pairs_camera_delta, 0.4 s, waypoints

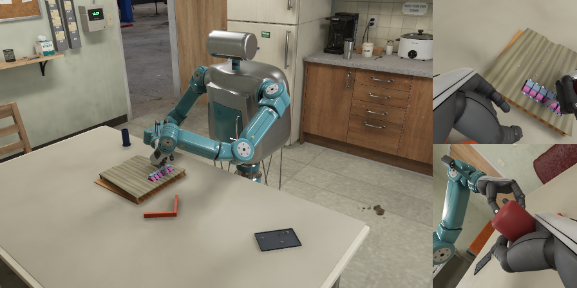R -174 29 1658, 94 14 -30, -33 48 -81, 0, tips 35 65 102, 20 39 66, 5 39 65. L -206 73 1544, 30 31 90, 84 -54 -10, 14, tips 15 -26 124, 15 -68 125, 7 -44 74. Base. Camera 899, -3 -90 -43

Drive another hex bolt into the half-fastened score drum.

R: position x=-1 y=-60 z=+2 rotation rx=-0.5 ry=-5.1 rz=-3.2 thumb thumb_x=-1 thumb_y=+2 thumb_z=-1 index index_x=+2 index_y=+9 index_z=-9 middle middle_x=+0 middle_y=+8 middle_z=-7 | L: position x=+0 y=-1 z=+0 rotation rx=+0.1 ry=-0.1 rz=+0.1 grip=-1 thumb thumb_x=+0 thumb_y=+0 thumb_z=+0 index index_x=+0 index_y=+1 index_z=+0 middle middle_x=+0 middle_y=+0 middle_z=+0 | base forward=+0 left=+1 turn_left=+0.0
